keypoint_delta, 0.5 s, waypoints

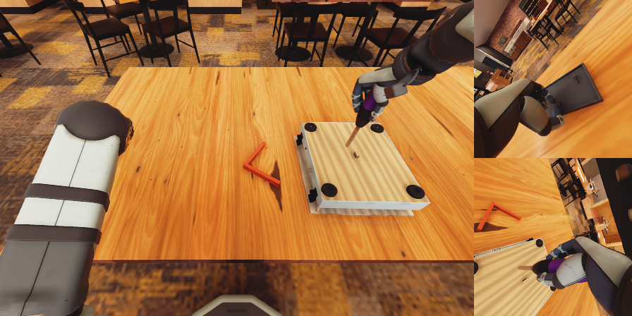R 282 287 376, 18 98 -3, -34 9 94, 25, tips 13 16 105, 18 54 105, 3 54 105, -11 48 102. L -451 553 428, -8 100 4, 99 7 9, 4, tips 14 -28 90, 15 -51 91, 6 -36 62, -8 -34 55. Base. Head 0 50. Camera 557, 0 77 64, 100 0 0

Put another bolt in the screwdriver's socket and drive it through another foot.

R498499500498501513508499486t501521495i500490497m501489495r500500500 L493507499500500500500500500t501501501i500501501m500500499r500500500 B500500500
